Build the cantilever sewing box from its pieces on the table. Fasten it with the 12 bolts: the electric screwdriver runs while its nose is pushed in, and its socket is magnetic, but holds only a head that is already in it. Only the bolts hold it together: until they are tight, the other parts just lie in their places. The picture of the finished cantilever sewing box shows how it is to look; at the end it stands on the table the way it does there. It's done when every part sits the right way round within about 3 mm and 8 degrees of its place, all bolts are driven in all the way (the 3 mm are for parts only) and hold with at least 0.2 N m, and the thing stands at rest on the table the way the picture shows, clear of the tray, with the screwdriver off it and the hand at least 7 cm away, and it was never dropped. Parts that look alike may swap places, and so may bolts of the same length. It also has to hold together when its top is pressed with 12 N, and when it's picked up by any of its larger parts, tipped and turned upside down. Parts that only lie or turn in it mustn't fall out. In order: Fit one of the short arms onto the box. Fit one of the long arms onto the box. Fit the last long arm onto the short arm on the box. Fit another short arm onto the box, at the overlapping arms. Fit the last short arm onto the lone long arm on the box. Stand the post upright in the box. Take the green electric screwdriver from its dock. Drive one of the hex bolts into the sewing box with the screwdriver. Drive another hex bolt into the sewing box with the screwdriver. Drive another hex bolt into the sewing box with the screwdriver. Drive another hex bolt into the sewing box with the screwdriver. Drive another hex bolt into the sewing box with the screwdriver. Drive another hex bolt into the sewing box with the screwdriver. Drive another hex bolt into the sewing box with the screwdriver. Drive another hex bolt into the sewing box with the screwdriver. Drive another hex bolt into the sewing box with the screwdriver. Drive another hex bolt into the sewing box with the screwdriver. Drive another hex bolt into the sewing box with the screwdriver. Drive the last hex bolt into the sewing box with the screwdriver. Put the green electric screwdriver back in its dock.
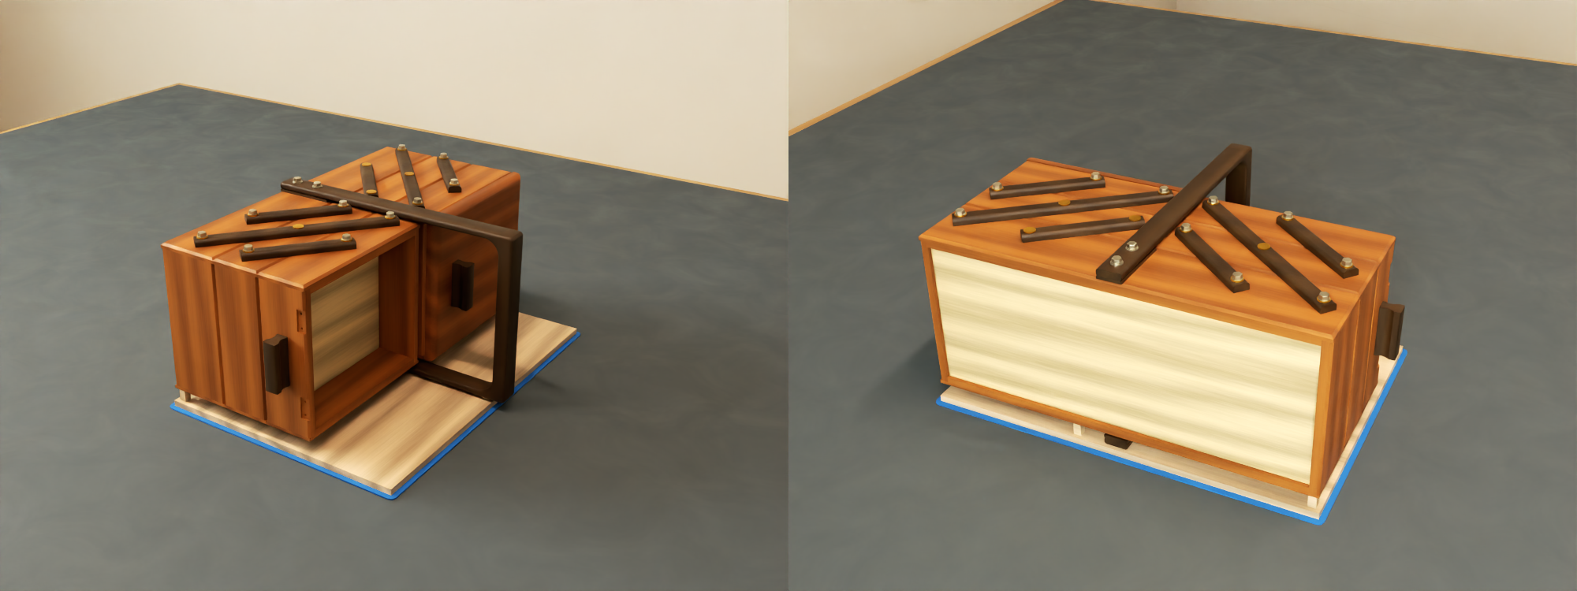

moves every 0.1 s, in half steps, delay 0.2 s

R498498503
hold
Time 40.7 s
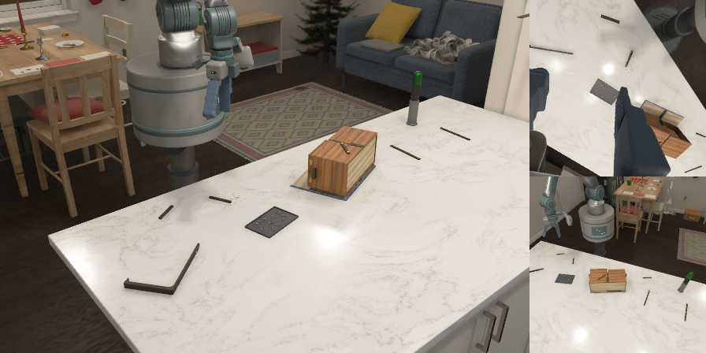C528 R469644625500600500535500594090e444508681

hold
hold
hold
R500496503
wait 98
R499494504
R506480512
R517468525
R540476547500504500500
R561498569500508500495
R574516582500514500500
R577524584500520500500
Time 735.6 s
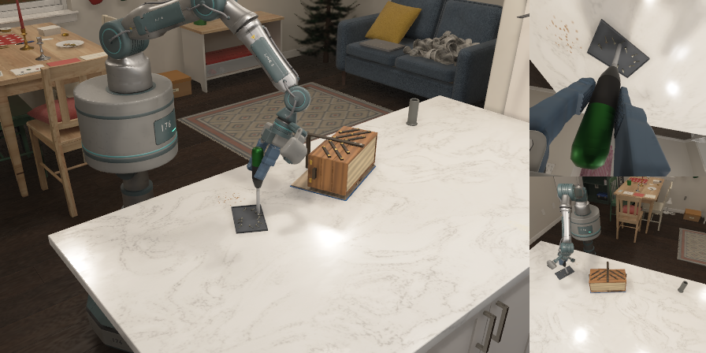C528 R493692609455586475548500412036e461572662

hold
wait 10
R498498503500494500500
R495498504500488500500
R495498504500478500500
R494498501500470500500
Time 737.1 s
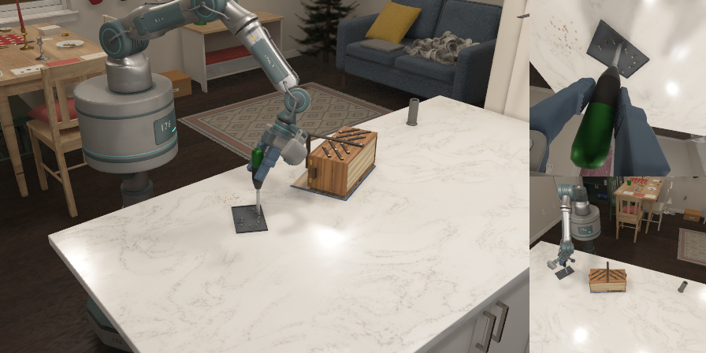C528 R493692609455586474550500414036e461571662

R496498502500468500500
R496498502500472500500
R496498502500480503500
hold
R496490499503500500500
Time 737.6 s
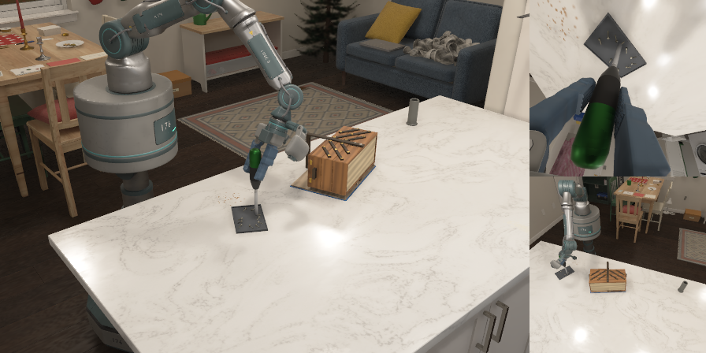C528 R492692609463586464569500428036e459566665

R490480493508504496500
R481476481516508492500
R471484469527514487500
R462498457535520479500
R451510452543522472500
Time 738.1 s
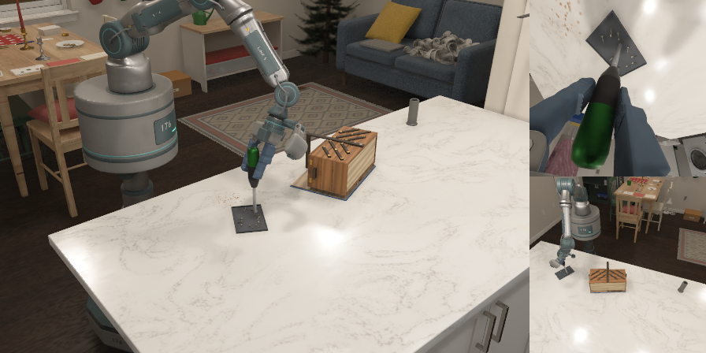C528 R490690607465589472568504427036e455563660

R443518453545522466500
R436524458544522460500
R434532469542522456500
R431536479537524453500
R433540490531526451500
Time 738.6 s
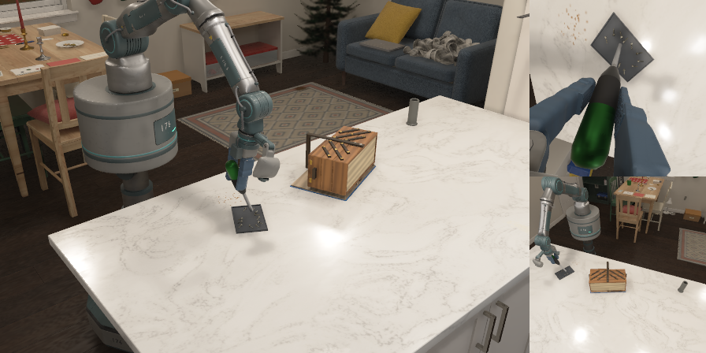C528 R477695595489599511556516419036e436565639

R434540499525528449500
R438540509519528450500
R441538516514530453500
R449534525508532459500
R456526530502532464500
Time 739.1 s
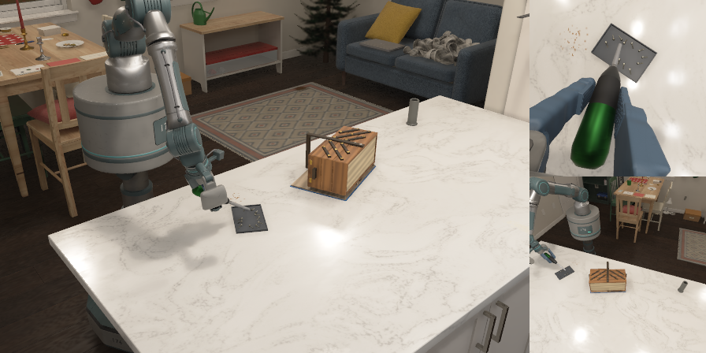C528 R461706594535588531544514411036e414570623

R461520536496532472500
R466514537491530478500
R478512531489524487500
R493518520492514494500
R505518511
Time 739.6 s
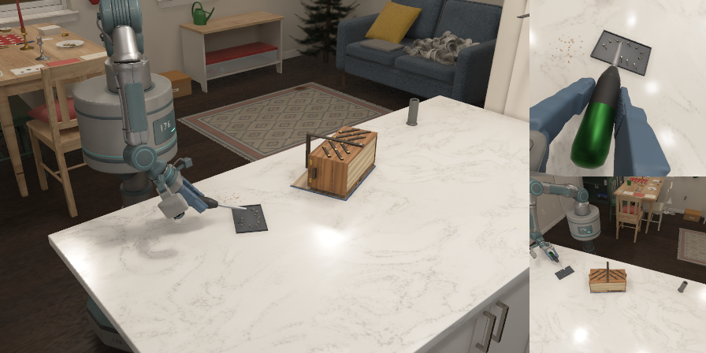C528 R451712601564576515520502402036e402572618

hold
hold
hold
R498496503
hold
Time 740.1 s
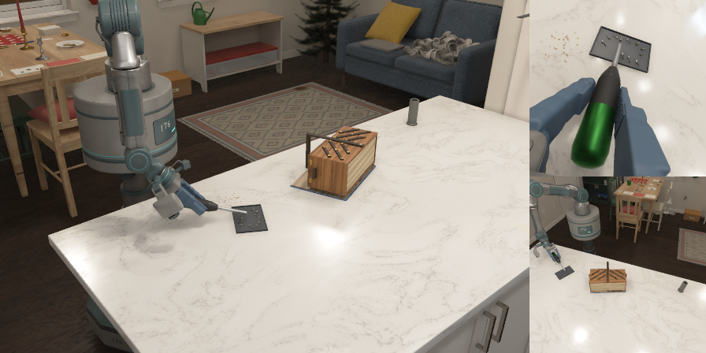C528 R451715602565575511516500401036e403574617

hold
hold
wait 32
R506500505
R517504507
R523508509
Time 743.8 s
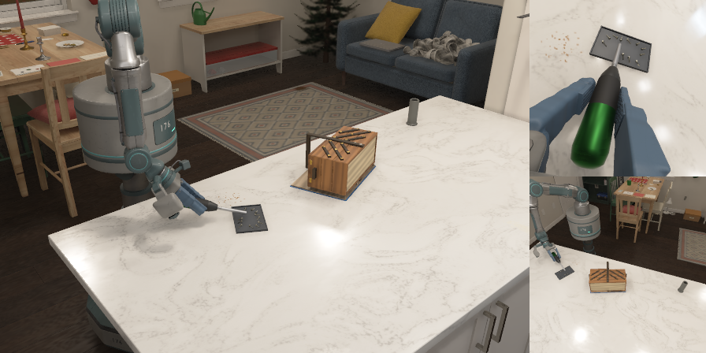C528 R452716603565575511516500401036e403575617

R524508508
R521504508
R520498507
R518496506
R518496506
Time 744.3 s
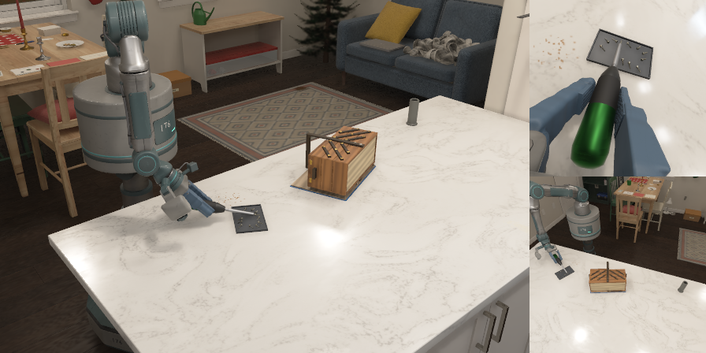C528 R458718604566575511516500401036e408577618

R512498504
hold
hold
hold
hold
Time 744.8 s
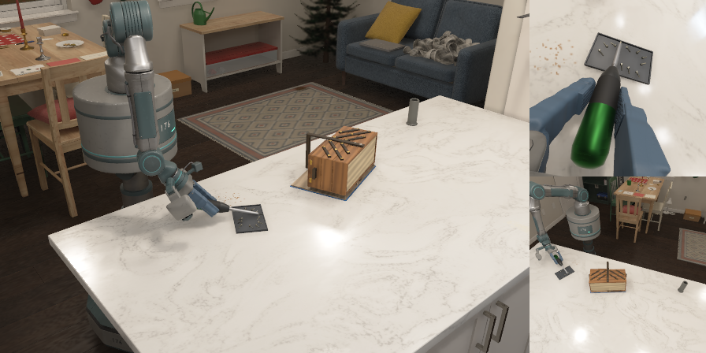C528 R460718604566574511517500401036e410577618

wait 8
R500498503
R500500503
R502502504
hold
R503500502
hold
R503500502
hold
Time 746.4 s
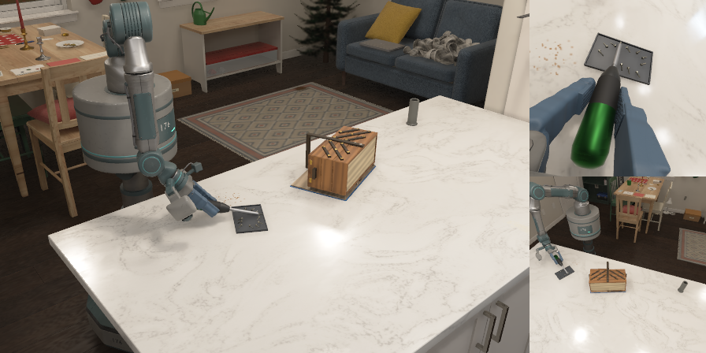C528 R460718604566574511517500401036e410578618

hold
R502500504
hold
R505500504
hold
hold
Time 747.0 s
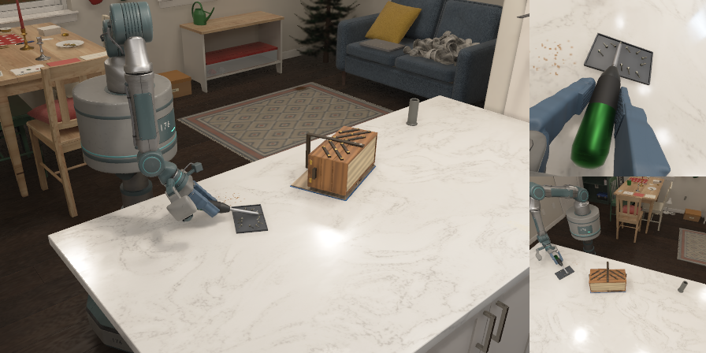C528 R461718605566574511517500401036e411578618

hold
R502500504
hold
R504500505
hold
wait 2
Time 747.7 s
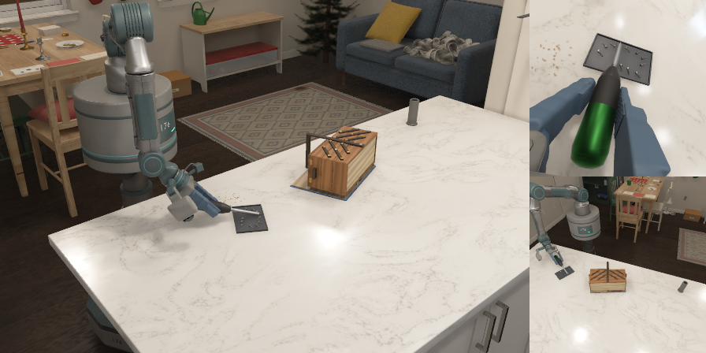C528 R461719604566574511516500401036e411578618

hold
hold
hold
hold
hold
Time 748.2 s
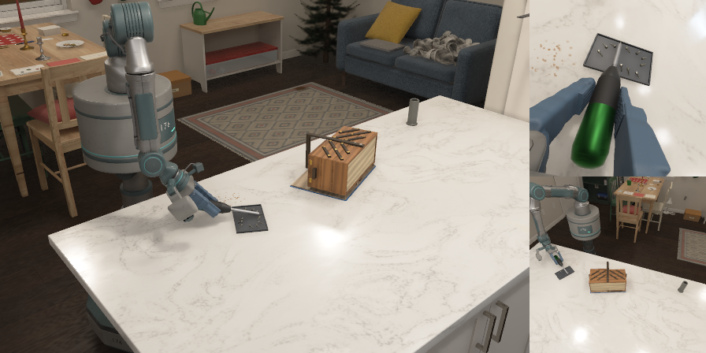C528 R461719605566574511516500401036e411578618

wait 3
R499496504
R492488501
R480478500
R470474498
R458476496
R456482495
R462488497
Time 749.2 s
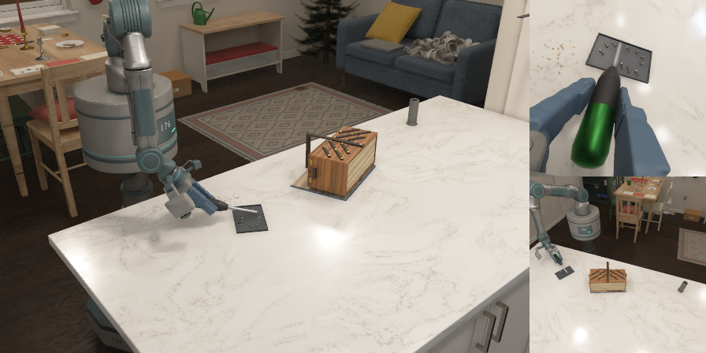C528 R457715604565575510516499401036e407574619

R478492499
hold
hold
hold
hold
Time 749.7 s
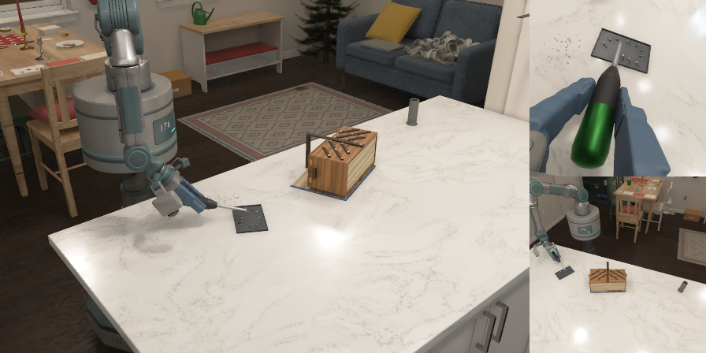C528 R451714603565575511516500401036e403573618

hold
hold
hold
hold
hold
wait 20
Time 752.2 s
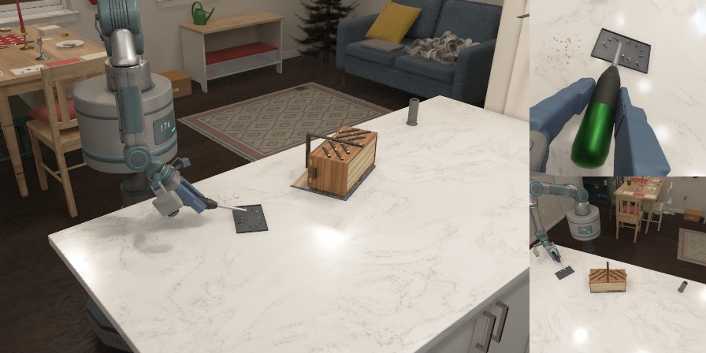C528 R451714603565575511516500401036e403573618

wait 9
R500486503
R505464504497496498500
R516442505491490498500
R535432503485480497500
R552432501478472496500
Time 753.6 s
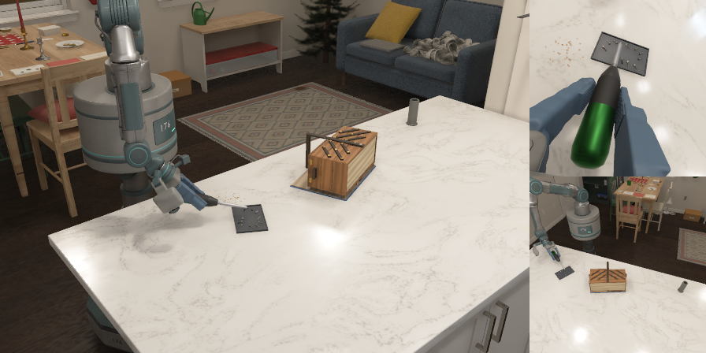C528 R453708603566575510519497402036e403568620

R564438497473462493500
R568442495469456492500
R571446495466452492500
R577448497466452492500
R582448500466452492500
